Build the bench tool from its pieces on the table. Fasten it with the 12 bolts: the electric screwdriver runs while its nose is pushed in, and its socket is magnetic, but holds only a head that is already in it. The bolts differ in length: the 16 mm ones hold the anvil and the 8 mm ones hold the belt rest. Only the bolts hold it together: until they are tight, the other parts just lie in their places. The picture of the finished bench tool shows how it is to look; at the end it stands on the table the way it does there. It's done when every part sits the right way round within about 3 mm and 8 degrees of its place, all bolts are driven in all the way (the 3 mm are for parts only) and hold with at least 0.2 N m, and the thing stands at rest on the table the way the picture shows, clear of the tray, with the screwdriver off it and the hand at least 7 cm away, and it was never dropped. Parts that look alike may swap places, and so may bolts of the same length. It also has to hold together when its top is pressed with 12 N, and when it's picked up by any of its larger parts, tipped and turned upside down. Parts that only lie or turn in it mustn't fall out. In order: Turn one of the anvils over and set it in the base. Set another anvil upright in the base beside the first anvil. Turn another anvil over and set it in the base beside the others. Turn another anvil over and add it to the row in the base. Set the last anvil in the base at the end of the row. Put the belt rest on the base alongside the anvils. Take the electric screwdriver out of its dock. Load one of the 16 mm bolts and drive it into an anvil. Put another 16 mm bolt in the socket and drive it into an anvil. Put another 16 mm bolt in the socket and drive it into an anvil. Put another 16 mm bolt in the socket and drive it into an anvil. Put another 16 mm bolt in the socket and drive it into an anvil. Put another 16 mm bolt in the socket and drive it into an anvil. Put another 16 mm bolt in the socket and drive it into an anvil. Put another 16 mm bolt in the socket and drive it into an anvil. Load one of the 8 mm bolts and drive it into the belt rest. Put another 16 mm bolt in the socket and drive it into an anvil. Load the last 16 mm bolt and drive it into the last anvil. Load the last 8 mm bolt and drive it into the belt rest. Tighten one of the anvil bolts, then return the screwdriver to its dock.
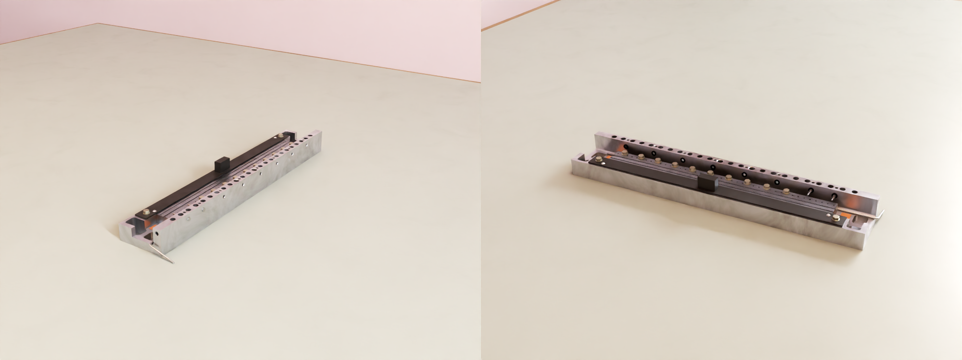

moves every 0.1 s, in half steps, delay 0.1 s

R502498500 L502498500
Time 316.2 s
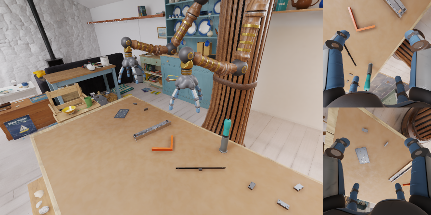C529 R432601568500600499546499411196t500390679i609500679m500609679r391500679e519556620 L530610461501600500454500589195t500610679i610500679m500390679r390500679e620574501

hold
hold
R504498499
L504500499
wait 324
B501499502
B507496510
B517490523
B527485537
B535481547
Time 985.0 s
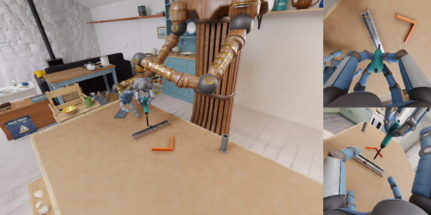C529 R438638516561529426421517442113t500428682i637500664m500560682r362500664e477602632 L464614485500600500582501443029t500524678i524500679m501476678r475500677e556575443

R476492532489480555500t500496497i509500493m500518498r491500492 L485404515e456376458
R478494531491478555500t500486500i511500492 L479404525e451370472
R478494531491474555500t500501502i510500493m500510504r489500491 L474404530e452364484
R478496531491472553500t500509500i505500496m500497500 L471404529m499543469e456364495
R476500532493470553500t500501500i502500498m500498500 L472404524i462499474m499543468r544500465e461388508
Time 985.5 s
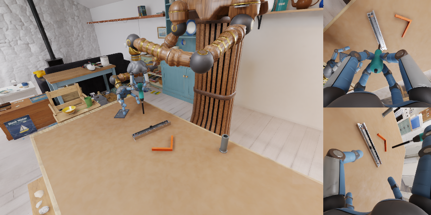C529 R431638525554552434439471427105t500437679i644500659m500562679r355500658e473596638 L458589490500600500582500443029t500524677i524500679m501476678r475500677e545542433

R476504532494468550500t500498500m500501500 L472404524e463396516
R476506532496466550500t500505499i499500500m500494499r501500501e473474516 L471408529500500502500e465410526
R476508532496462548500t500519496i495500504m500478495r505500505 L475414526
R476506532498460547500t500523494i492500506m500470491r508500506 L480422523e474440530
R480510529499460545500t500526491i492500506m500464486r508500506e474470512 L486438519
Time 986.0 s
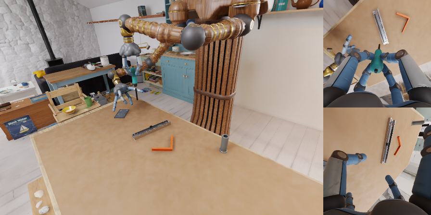C529 R423641534544572447486447417077t500450677i643500660m500547676r356500659e468589644 L450566497500600500582500443029t500524677i524500679m500476678r475500677e535516437

R478508529501458545500t500527488i492500506m500467483r508500506 L487446515t500469480e481460525
R478514529503456542500t500496500i508500494m500511502r492500494 L492464512i462499474
R474510530502454540500t500490503m500512498r491500493 L493466508
R480518529504452538500t500491497m500517501 L501484504
R480516529506452536500t500500495m500499496 L502492502
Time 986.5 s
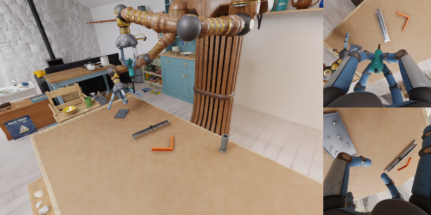C529 R415645543531587463543452423048t500463672i645500659m500531666r355500659e463580647 L446555500500600500582501443029t500524678i524500679m500476678r475500677e531507442

R480516529509450535500t500506493m500497498
R478516529511450532500t500508496e468466505
R476516530511448530500t500511497m500494499 Lm499544468
R476516532512448528500m500492500 Li462498474
R476516530514448526500m500488500
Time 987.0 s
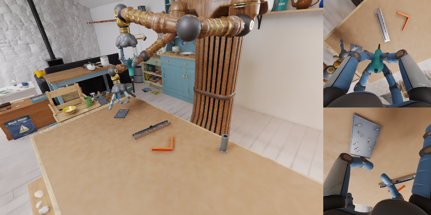C529 R407651552516597482585477453033t500474663i646500657m500527663r354500658e457572650 L446555500499600500582501443029t500524678i524500679m500476678r475500677e531507442

R478520529517448523500t500505500m500494500
R481526527517452521500t500510500m500494499
R486532521514458517500t500511500m500494499 Lr544500466
R491540514508474510500t500505500m500495500e487494486
R497544505t500503500m500495500
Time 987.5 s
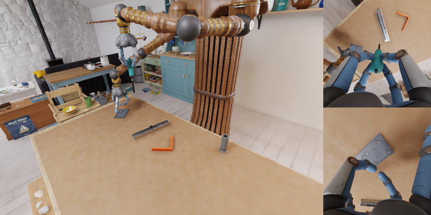C529 R401659559502600499600498494010t500487663i646500657m500516663r354500658e451565649 L446555500499600500582501443029t500524678i524500679m500476678r475500677e531507442

R500538502t500503498i498500502m500495497r502500502
R504526501500500502500t500508495i493500506m500490492r506500505
R504514501t500500501i500500499m500500501r500500499
R504502499i502500498r498500498
hold
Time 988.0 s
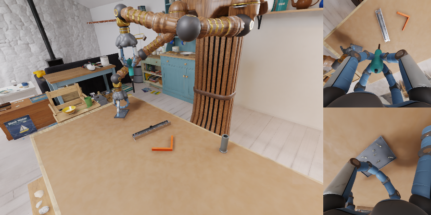C529 R400667560501600500600499496000t500490662i643500660m500510661r357500660e451567647 L446555501499600500582501443029t500524678i524500679m500476678r475500677e531507442

Rm500501501
hold
hold
Li461499474
hold
hold
Lr544499466
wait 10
Li461499473
hold
hold
hold
hold
hold
Lm500544467
Lr543499467
hold
hold
Lt501469480
Lt501469480
Lt501469480
Lt501469480
Lt501469480
Lt501469480
Lt501469480
Lt501469480
Lt501469480
Lt501469480
Lt501469480
Lt501469480
Lt501469480
Lt501469480
Lt501469480
R502502500 Lt501469480
R504518501 Lt501469480
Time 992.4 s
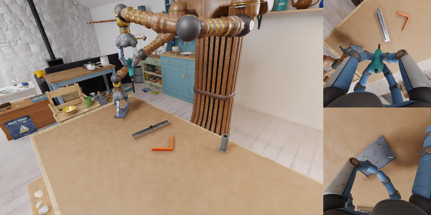C529 R400667560501600500600499496004t500488663i646500657m500512663r354500657e451567647 L446555500499600500582501443029t500524678i524500679m500476678r475500677e531507442

R504534501 Lt501469480
R502538502 Lt501469480
R502532502500498500500 Lt501469480
R502526502
R502520502
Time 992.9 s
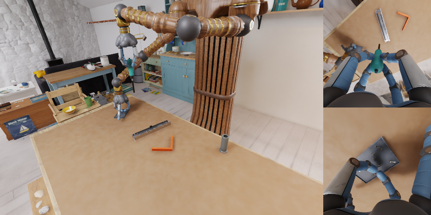C529 R400676560501600500600499497004t500488663i646500657m500512663r354500657e452571644 L446555500499600500582501443029t500524678i524500679m500476678r475500677e531507442

R502512500
R502508500
R504506499
R504504501 Lr543499468
hold
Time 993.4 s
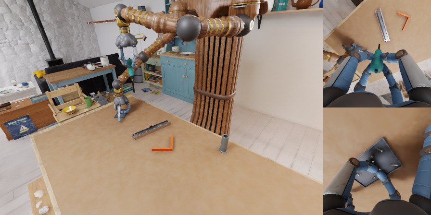C529 R400680560501600500600499497004t500488663i646500657m500512663r354500657e453573643 L446555500499600500582501443029t500524678i524500679m500476678r475500677e531507442

Lt501470481
Rt500503500m500497500 Lt501470481
Rt500505500m500495500 Lt501470481
Rt500505500 Lt501469481
Rt500501500i499500501m500498499r501500501 Lt501469481
Rt500501498i493500506m500497497r507500506 Lt501469480i461499472
Lt501469480
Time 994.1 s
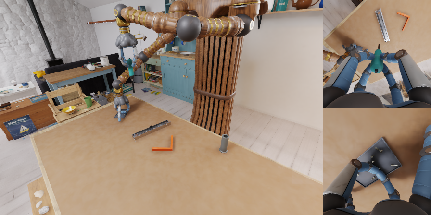C529 R400680560501600500600499497000t500493663i646500657m500508663r354500657e453573643 L446555501499600500582501443029t500524678i524500679m500476678r475500677e531507442

Rt500502499i492500506m500496498r508500506 Lt501469480
Ri492500506r508500506 Lt501469480
Ri492500506r508500506 Lt501469480
R502496500i492500505r508500505 Lt501469480
R502494500i493500504r507500504 Lt501469480
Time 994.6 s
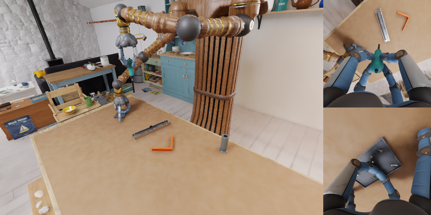C529 R400680560501600500600499497000t500492663i635500666m500508663r365500666e453573643 L446555501499600500582501443029t500524678i524500679m500476678r475500677e531507442

R504494501t500503498i494500504r506500504 Lt501469480
R504494501i495500503r505500503 Lt501469480
Lt501469480
Rt500502498 Lt501469480
Lt501469480
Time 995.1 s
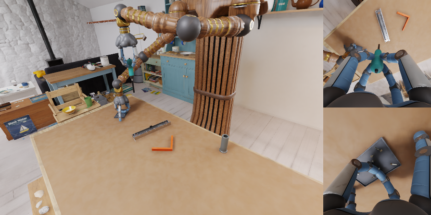C529 R401679560501600500600499497000t500493663i628500670m500507663r372500670e453573644 L446555501499600500582501443029t500524678i524500679m500476678r475500677e531507442

Lt501469479
Lt501469479
Lt501469479
R502494500t500502499i501500500m500498498r499500500 Lt501469480
R502492500t500501499i502500499m500499499r498500499 Lt501469480
R502488500i504500497r496500497 Lt501469480
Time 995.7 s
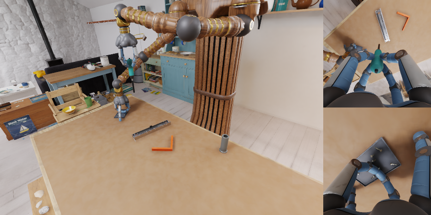C529 R401679560501600500600499497000t500493662i628500671m500507662r372500671e453572644 L446555500499600500582501443029t500524678i523500679m500476678r475500677e531507442

R502486500i505500497r495500497 Lt501469479r542498468
R502486502t500501500i506500496r494500496 Lt501469479
R502486502i505500497r495500497 Lt501470480
R502482500i504500497r496500497 Lt501470480
R502480500 Lt501470480
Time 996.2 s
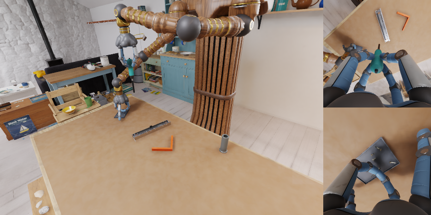C529 R400676560501600500600499497000t500493663i635500666m500507662r365500666e453571645 L446555500499600500582501443029t500524678i524500679m500476678r475500677e531507442

R502476502i503500498r497500498 Lt501470480m499545466
R502472502 Lt501470480
R502468500i501500499 Lt501469480
R504468499i501500499m500499500r499500499 Lt501469480
R504480501r498500498 Lt501470480
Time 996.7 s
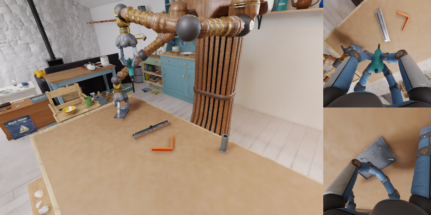C529 R400670560501600500600499497000t500493663i640500663m500507663r361500663e452569646 L446555500499600500582501443029t500524678i523500679m500476678r475500677e531507442

R504492501 Lt501470480
Rm500499499r500500499 Lt501470480
Lt501469480
Lt501469480
Lt501470480m500545466r542498469
Rr499500500 Lt501470480i460500472
Lt501469480
Lt501469480
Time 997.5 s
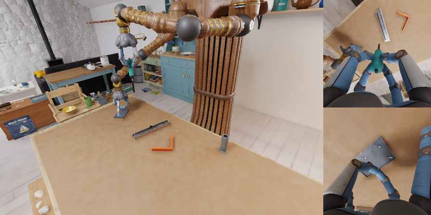C529 R401667560501600500600499497000t500493663i640500663m500507663r360500662e452568647 L446555500499600500582501443029t500524678i523500679m500476678r475500677e531507442

Lt501469480
Lt501469480
Lt501469480
Lt501469480
Lt501469480
Lt501469480
Lt501469480
Lt501469480
Lt501469480
Lt501469480
Lt501469480
Lt501469480r542499469
Lt501469480i460499472
Lt501469480
Lt501469480
Lt501469480
R502490500 Lt501469480
R502478500 Lt501469480
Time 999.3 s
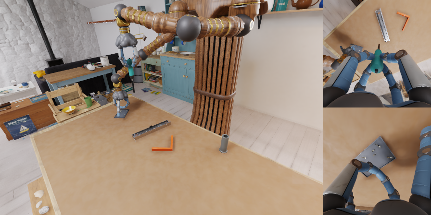C529 R401667560501600500600499497000t500493663i640500663m500507663r359500662e452568647 L446555500499600500582501443029t500524678i523499679m500476678r475500677e531507442

R502464500500506500500 Lt501469480
R503454495500514500500e490482502 Lt501469480
R510456488498528498500 Lt501469480
R514470481497546495500 Lt501469480
R520484477496560493500 Lt501469480
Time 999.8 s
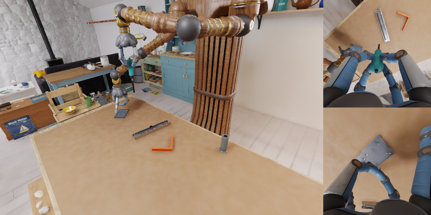C529 R401658559501600499599499485000t500493663i640500663m500507663r359500662e451565649 L446555501499600500582501443029t500524678i523499679m500476678r475500677e531507442

R519488475496564493500 Lt501469480
R519486475496562491500 Lt501469480
R519484475496562489500 Lt501469480i460500472
R521484475495562487500 Lt501469480r542498470
R521486475493562485500e517530484 Lt501469480
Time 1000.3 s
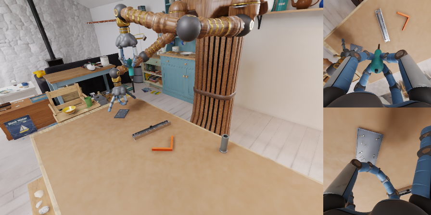C529 R406654552507599493573490433000t500493663i640500662m500507663r359500662e456574646 L446555500499600500582501443029t500524678i523500679m500476678r475500677e531507442

R521486475492560483500 Lt501469480
R523482473493560479500 Lt501469480
R524482470492558473500 Lt502469480
R522482471489556470500 Lt502469480
R522482471489554468500 Lt502469480
